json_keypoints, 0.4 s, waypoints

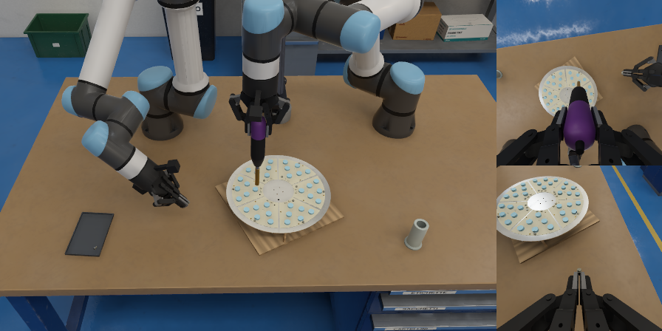R 517 -304 124, 7 65 -76, 99 -11 0, 2. L 520 -97 383, 0 -1 -100, -14 -99 1, 35. Camera 1305 -138 1034, -71 2 -70, 2 100 0
{"right": {"points": [507.8, -382.1, 215.2, 505.9, -302.9, 124.4, 527.5, -305.3, 124.4]}, "left": {"points": [519.9, -95.8, 503.1, 516.6, -124.0, 383.3, 524.1, -69.6, 382.9]}}

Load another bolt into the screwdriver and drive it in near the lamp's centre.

{"right": {"points": [555.7, -294.4, 212.2, 519.0, -195.7, 153.7, 538.5, -190.5, 153.7]}, "left": {"points": [519.9, -95.8, 504.1, 517.1, -119.1, 384.3, 523.6, -74.5, 383.9]}}
